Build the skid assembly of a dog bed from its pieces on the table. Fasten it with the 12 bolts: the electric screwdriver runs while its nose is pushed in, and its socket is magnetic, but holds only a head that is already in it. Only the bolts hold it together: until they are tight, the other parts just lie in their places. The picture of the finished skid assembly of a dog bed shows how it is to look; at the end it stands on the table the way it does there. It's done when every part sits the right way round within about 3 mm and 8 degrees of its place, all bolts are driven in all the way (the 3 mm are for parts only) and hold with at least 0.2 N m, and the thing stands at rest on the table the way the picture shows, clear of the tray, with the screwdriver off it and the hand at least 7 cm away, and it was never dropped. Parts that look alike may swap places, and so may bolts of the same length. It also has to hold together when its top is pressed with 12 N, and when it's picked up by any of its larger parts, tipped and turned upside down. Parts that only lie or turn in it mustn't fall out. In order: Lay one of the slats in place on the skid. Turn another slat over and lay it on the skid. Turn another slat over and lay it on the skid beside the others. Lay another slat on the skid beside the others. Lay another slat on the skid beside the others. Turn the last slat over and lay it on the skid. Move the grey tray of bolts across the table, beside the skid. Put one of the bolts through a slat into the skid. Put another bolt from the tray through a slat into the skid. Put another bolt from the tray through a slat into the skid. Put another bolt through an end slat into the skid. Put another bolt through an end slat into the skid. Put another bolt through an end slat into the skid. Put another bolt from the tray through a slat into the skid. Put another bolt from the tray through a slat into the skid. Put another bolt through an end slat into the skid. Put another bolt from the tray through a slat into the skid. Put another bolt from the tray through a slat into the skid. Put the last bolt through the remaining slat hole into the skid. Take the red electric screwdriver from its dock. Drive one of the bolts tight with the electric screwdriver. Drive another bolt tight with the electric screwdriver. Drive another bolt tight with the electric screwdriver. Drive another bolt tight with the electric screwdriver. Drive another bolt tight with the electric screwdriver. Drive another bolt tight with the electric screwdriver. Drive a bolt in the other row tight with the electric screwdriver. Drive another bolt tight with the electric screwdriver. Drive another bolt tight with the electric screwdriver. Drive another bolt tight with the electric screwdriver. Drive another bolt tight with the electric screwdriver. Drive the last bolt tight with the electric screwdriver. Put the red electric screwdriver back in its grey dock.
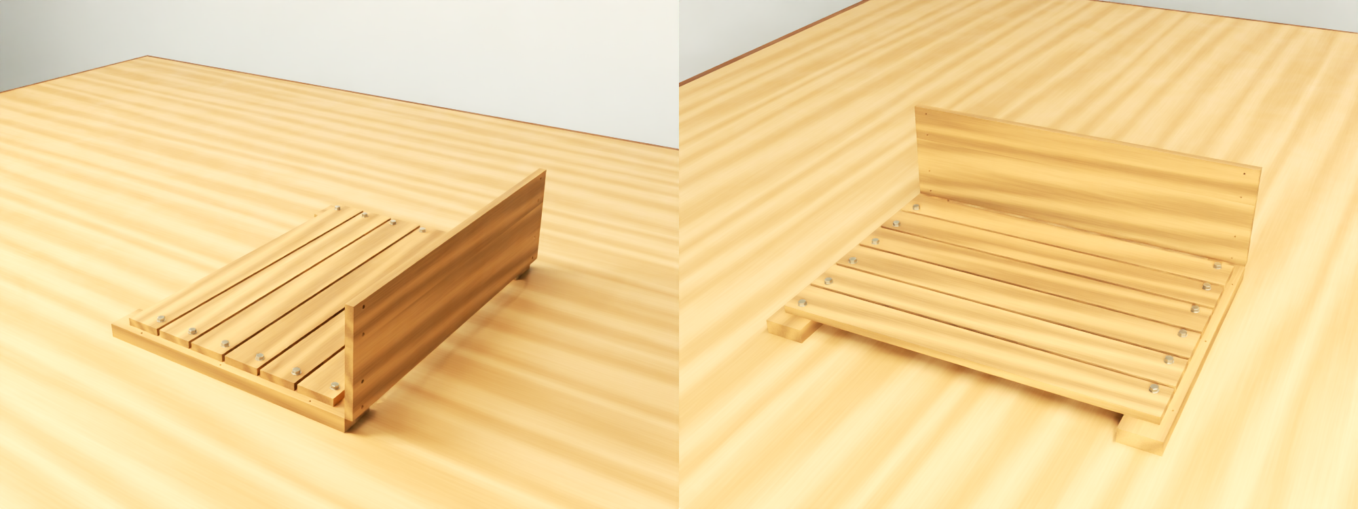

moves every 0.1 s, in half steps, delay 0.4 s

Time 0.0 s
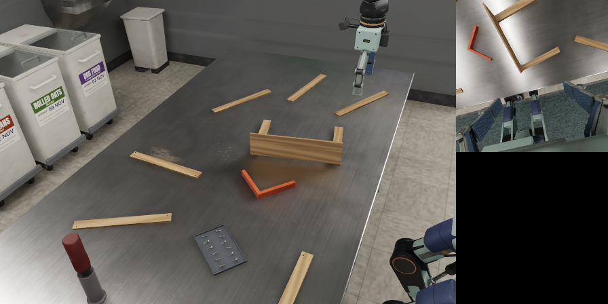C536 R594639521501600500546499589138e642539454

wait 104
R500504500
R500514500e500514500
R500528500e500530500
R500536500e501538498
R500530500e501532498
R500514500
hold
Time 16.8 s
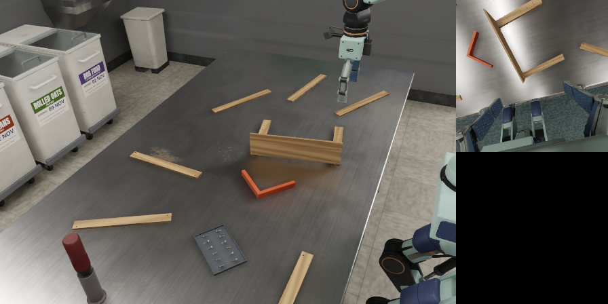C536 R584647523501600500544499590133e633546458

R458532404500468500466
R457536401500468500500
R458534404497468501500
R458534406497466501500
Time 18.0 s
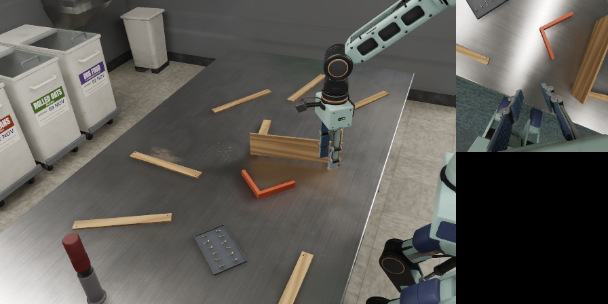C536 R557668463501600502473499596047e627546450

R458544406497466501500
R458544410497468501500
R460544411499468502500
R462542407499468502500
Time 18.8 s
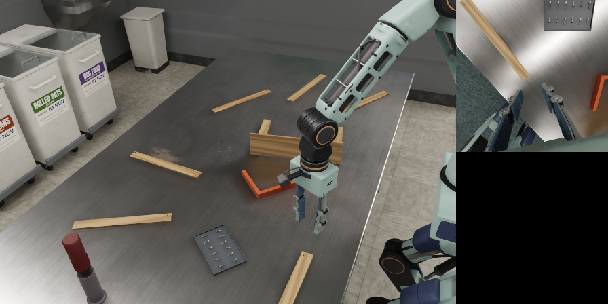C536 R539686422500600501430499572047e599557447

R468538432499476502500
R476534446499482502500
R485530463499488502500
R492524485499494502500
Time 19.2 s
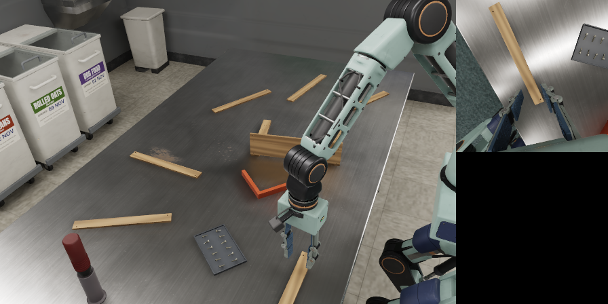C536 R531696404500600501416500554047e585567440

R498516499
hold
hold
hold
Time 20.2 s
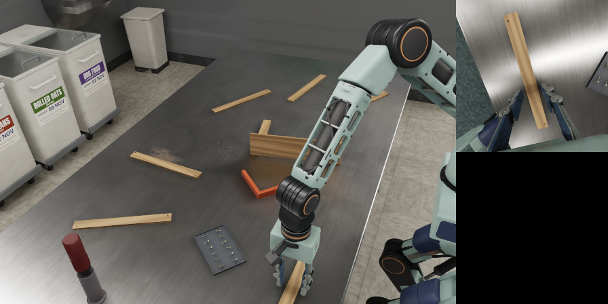C536 R527703396499600501411499546047e579574435

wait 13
R500502500
R500506500
R500508500
R500510500
R501512498
R501510498
R500508500
R500508500
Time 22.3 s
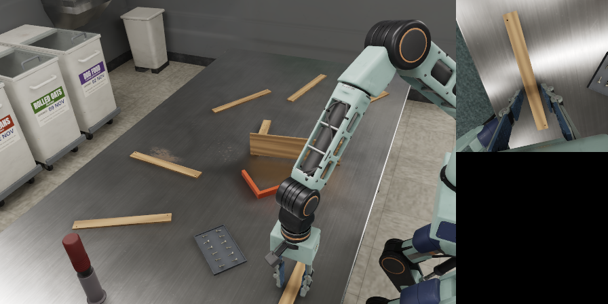C536 R527705396499600501411499546047e578575435

R500508500
R500500500
hold
hold
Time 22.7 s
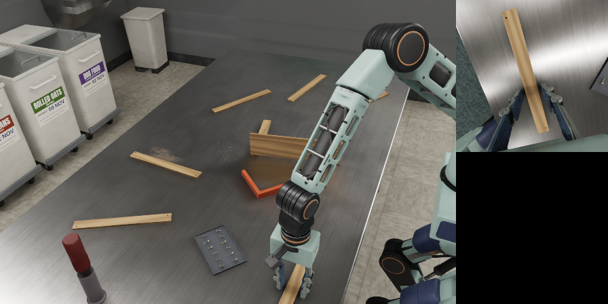C536 R527707396499600501411499546047e577576434

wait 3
R500500500500500500469
hold
R500502500
hold
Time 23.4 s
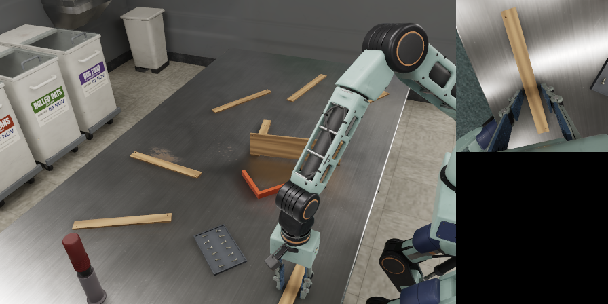C536 R527707396499600501411499546047e577576434

hold
hold
hold
hold
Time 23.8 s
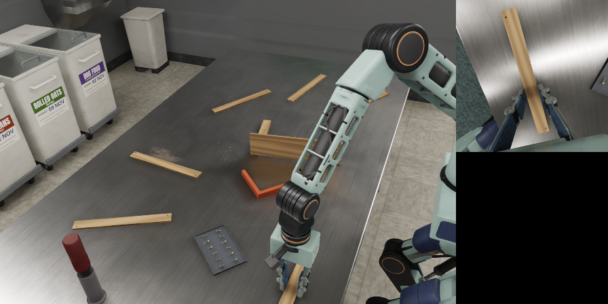C536 R527707396499600501411499546031e577576434

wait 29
R500498500
R500490500
R500478506500502500500
R505466529499506497500
R510458552497514497500
R514458572497520497500
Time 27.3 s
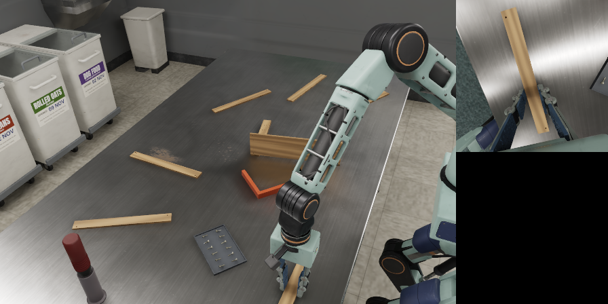C536 R527707396499600501411499546030e577576434

R516460584497524495500
R516466590497526495500
R517470594497526495500
R520470597497526495500
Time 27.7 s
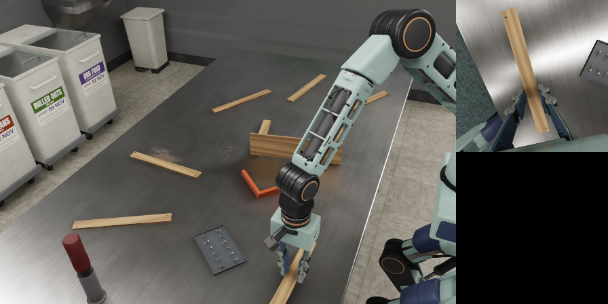C536 R529698406500600499416501554030e583569442

R521468600497528495500
R523472602497528495500
R523476602497528495500
R521478602495528496500
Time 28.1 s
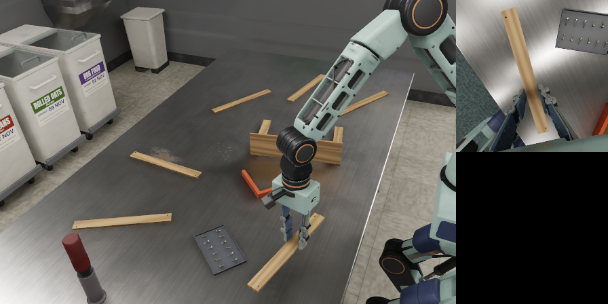C536 R533691426503600496428505569030e592562452

R521478602495528496500
R522480604497528497500
R522482604497528497500
R523480607497528497500
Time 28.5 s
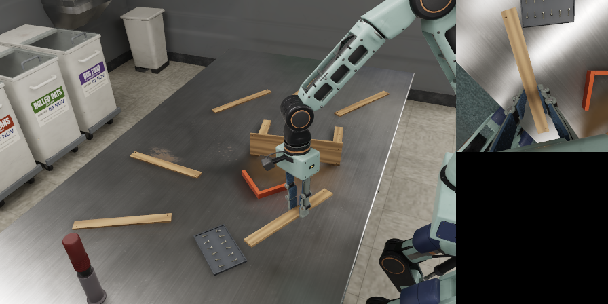C536 R538685448505600492445509583030e600558461

R523482609495528496500
R521484606494528498500
R522488604496530499500
R523488601496528499500
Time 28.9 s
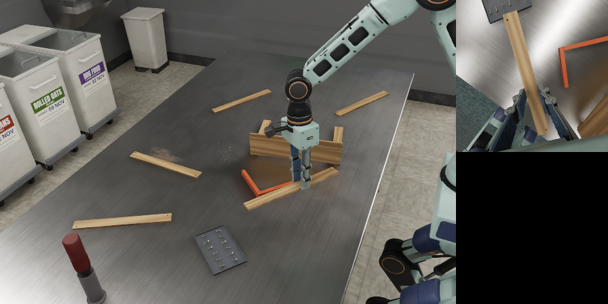C536 R543681471505599488464513592030e607557468

R521488600496528499500
R519490599496528499500
R519490601496530501500
R520490604496530501500
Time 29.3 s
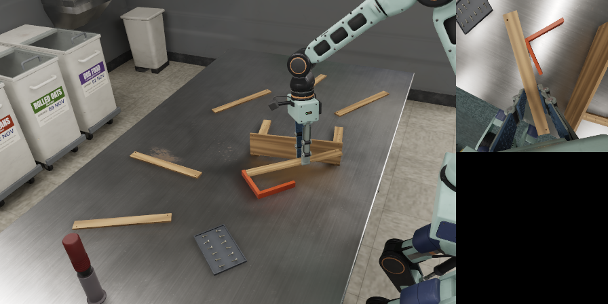C536 R547678491503599484482517597030e610557474

R521494602494528500500
R521506596496526501500
R517522582497524501500
R511544561497520501500
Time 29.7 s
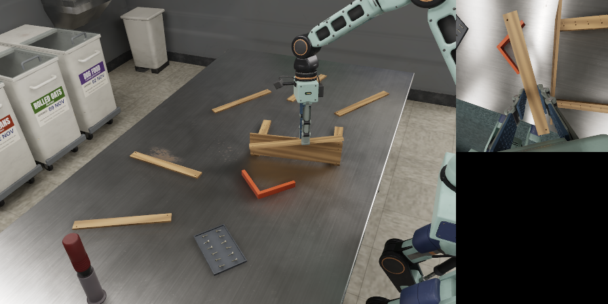C536 R551676513499598479504521598030e612560482

R505564535499514502500
R501578511
R498578493
R494570485
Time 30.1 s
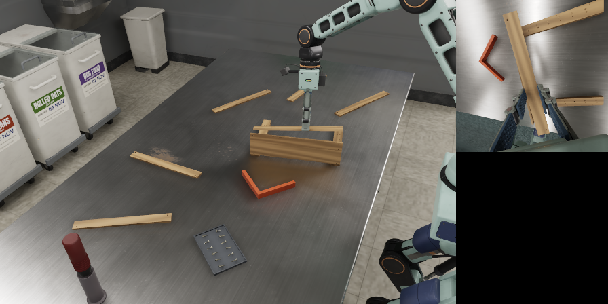C536 R555678532495597476522525594030e613567493

R496556486500500500500
R497540489
R497522495
R499508497
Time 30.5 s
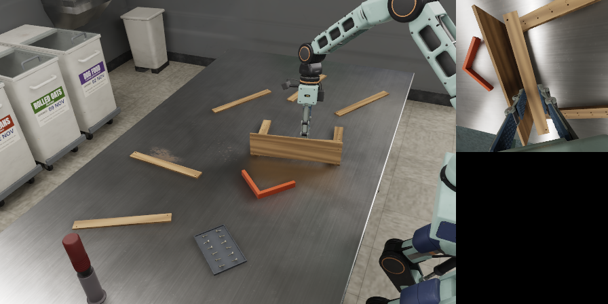C536 R555696533493597476526525593030e609576500

hold
R501502498499500497500
hold
hold
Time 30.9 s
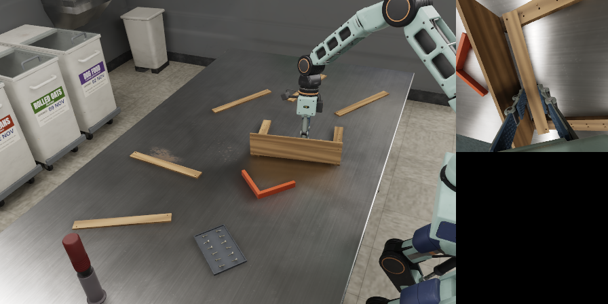C536 R554702532493597476526525593030e608578501

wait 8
R502502501500500500500
R503502499499502502500
R503502499
R499504502
R499504502
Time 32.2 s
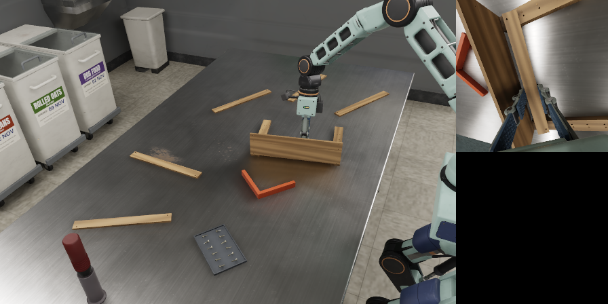C536 R554702532493597476526525593030e608578502

hold
R500500500501500498500
hold
hold
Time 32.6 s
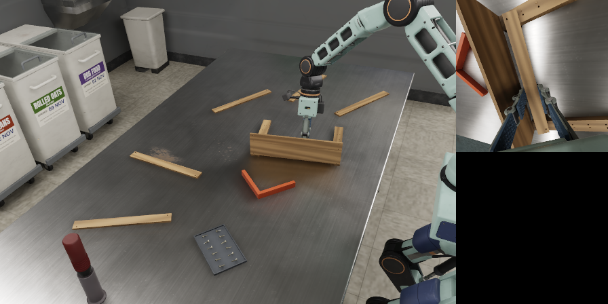C536 R555703532491597476526526593030e609578502

hold
hold
hold
hold
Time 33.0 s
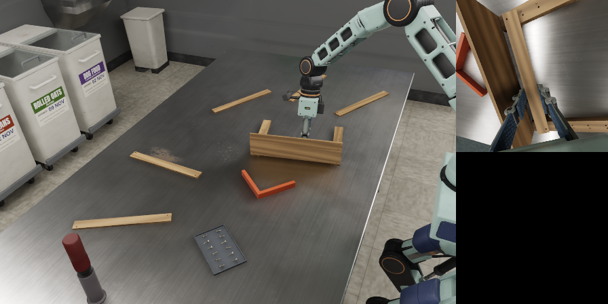C536 R555703532491597476526525593030e608578502

hold
hold
hold
R500502500
R500502500500502500500
hold
R500502500
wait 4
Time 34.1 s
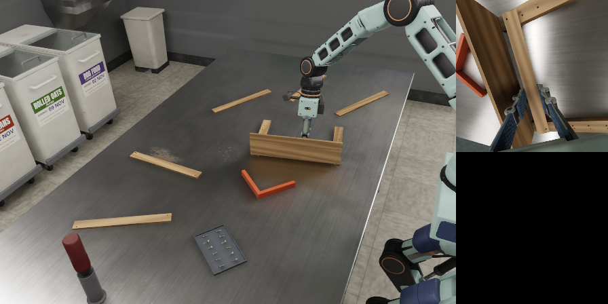C536 R555703532490597477527525593030e609578502

hold
R500500500499500497500
hold
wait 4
R500502500501500498515
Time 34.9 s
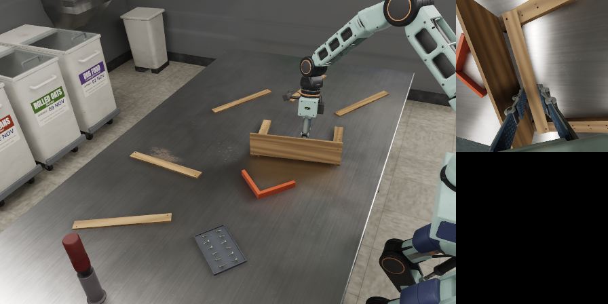C536 R555703532491597476527525593030e609578502

R500502500501500498505
hold
hold
hold
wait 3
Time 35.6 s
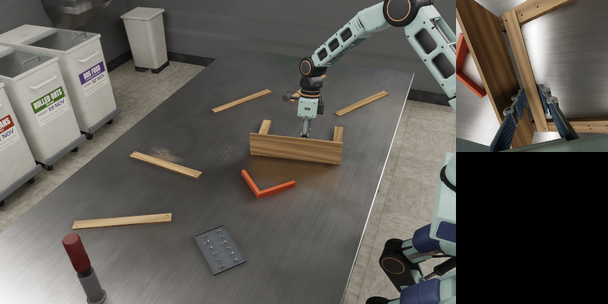C536 R555703532491597477527525593036e608578502

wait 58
R500494500
R501488503
R501484503
R501482504
R513480519499494496500
R528480541501486490500
